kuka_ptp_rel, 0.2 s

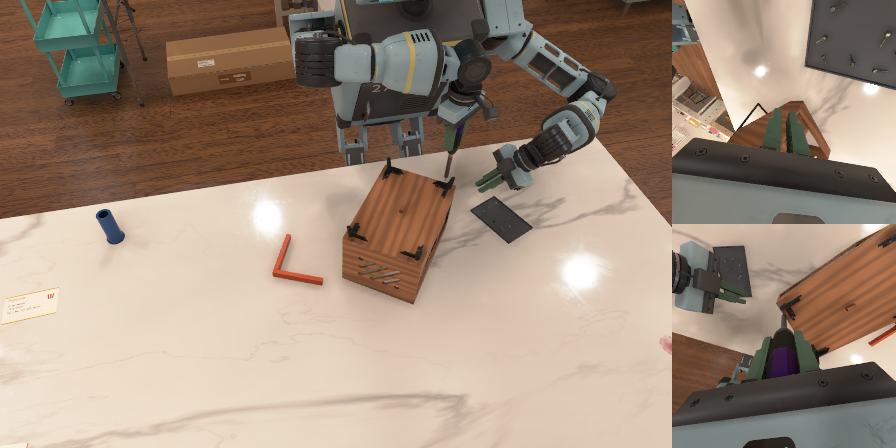R joints 144 11 -96 98 -64 86 51, 417 20 305, 0 1 -100, 56 -83 -1, 29. L joints 76 53 -57 116 100 -74 -23, 404 139 117, -19 -62 -76, 93 13 -33, 8. Torso joints 403. Base. Camera 1256 -431 1082, -63 13 -76, 20 98 -1

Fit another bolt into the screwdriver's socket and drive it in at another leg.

R: GRIP(0.3)
L: PTP_REL {A1 1.12, A2 -1.07, A3 -0.95, A4 0.06, A5 -4.56, A6 -3.19, A7 -14.92}
L: GRIP(9.2)
